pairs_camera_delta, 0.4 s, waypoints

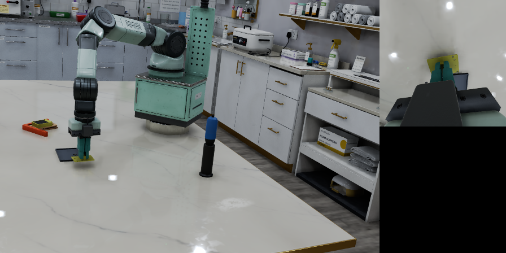R -357 94 1498, -10 95 29, -88 5 -48, 7. Camera 598, 10 -95 -29

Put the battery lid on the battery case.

position x=-45 y=-42 z=+57 rotation rx=-2.6 ry=+28.4 rz=+8.2 grip=-7
